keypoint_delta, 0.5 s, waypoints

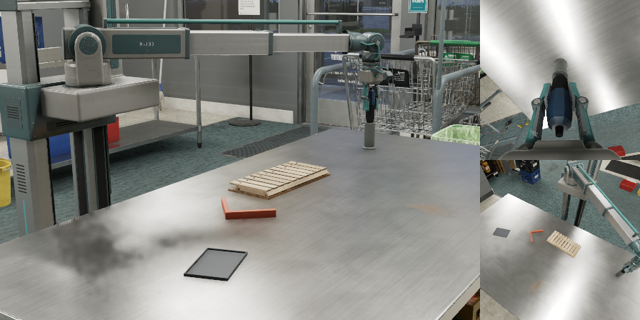R 467 419 2403, 2 100 1, -86 2 -51, 30. Base. Camera 578, 0 25 97, 100 1 0

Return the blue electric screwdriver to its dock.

R501503501514501508483500490
